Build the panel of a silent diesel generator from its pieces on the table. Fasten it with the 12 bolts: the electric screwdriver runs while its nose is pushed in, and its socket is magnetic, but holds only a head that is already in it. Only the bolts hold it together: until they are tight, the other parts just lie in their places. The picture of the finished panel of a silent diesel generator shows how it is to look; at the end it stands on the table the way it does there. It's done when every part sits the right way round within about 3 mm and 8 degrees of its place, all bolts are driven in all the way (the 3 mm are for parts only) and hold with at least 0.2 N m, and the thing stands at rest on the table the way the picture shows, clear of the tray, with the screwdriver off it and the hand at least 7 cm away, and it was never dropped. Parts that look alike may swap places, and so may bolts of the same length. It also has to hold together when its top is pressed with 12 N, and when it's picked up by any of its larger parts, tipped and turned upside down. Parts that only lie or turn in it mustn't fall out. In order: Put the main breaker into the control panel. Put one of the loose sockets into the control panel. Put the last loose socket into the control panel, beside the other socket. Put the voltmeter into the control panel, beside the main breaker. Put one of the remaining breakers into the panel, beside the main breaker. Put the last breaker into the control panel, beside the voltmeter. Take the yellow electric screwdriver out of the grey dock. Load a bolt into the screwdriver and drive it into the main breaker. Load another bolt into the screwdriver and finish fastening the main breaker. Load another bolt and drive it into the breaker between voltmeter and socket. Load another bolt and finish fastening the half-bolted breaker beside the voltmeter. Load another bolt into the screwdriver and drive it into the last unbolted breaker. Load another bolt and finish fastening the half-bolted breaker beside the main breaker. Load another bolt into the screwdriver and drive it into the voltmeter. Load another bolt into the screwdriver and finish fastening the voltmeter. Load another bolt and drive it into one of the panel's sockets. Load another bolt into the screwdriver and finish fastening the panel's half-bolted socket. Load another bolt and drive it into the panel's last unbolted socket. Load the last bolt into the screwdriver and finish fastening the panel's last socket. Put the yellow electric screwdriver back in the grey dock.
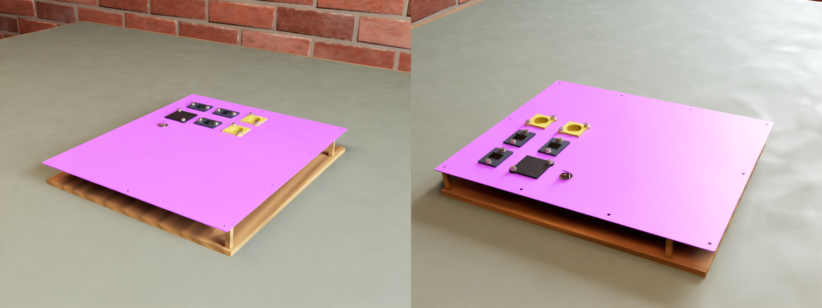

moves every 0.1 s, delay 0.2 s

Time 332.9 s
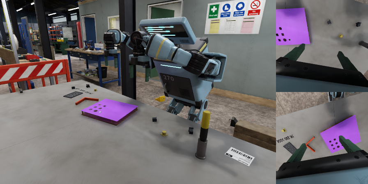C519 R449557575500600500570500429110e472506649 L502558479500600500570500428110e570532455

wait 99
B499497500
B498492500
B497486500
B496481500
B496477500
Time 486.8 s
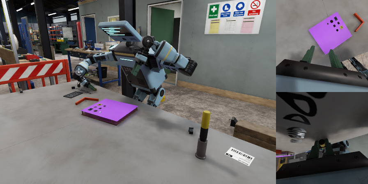C519 R394627646574567495502506600020e374561717 L494559514459591490476500597049e582549524

hold
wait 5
R500500500500500500515
R500500500500500500509
hold
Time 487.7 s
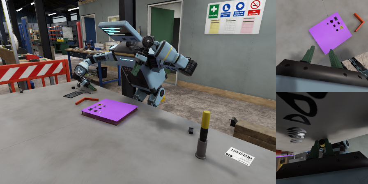C519 R394627646574567495502506600020e374561717 L494559514459591490476500597049e582549524

hold
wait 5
R500499500
R499496500
R498492500
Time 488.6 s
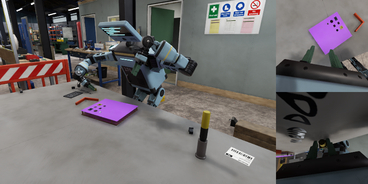C519 R394627646574567495502506600029e374561717 L494559514459591490476500597049e582549524

R498488500500500500504
R498482500
R498478500500500500509
R498477500
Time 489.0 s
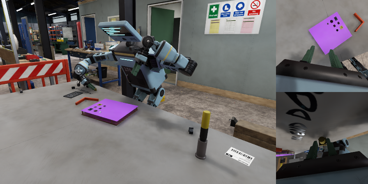C519 R394624646574567495501506600033e374560718 L494559514459591490476500597049e582549524

R498480500
R498486501
R499491500
hold
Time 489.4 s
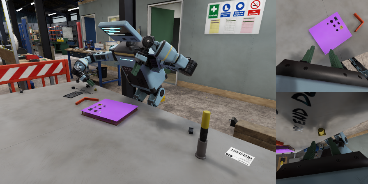C519 R393616646574567495502506600042e374557720 L494559514459591490476500597049e582549524

hold
hold
hold
hold
hold
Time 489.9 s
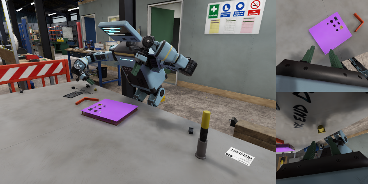C519 R393612646574567495501506600042e375557720 L494559514459591490476500597049e582549524

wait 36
R500499500
R499494500501502501500
R496488501501505502500
R492478501501510503500
R487467500502514505500
R484459499503517506500
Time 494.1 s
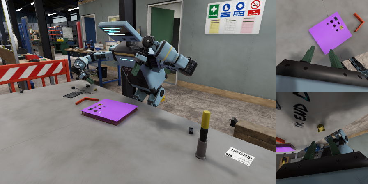C519 R392611646573568494504505600042e375556721 L493559514459591490476500597049e582549524

R482454499504519507500
R481453499504519507500
R480453499503520507500
R480453499503520507500
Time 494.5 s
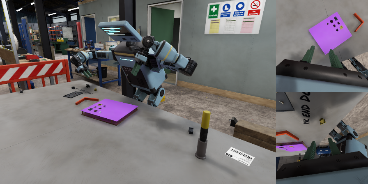C519 R385592646562575479530503595042e379550729 L493559514459591490476500597049e582549524

R481452500504520507500
R483458501504517506500
R485464501503515505500
R489475501502511503500
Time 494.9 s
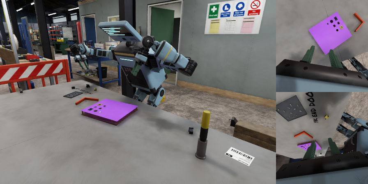C519 R377574645547582467554503584042e381546733 L494559514459591490476500597049e582549524

R494484500501506502500
R497492500500503501500
hold
hold
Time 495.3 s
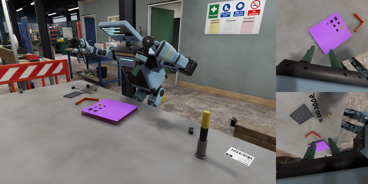C519 R372560646534586463570503572042e380544731 L494559514459591490476500597049e582549524

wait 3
B499499500
B497495500
B494490500
B491484500
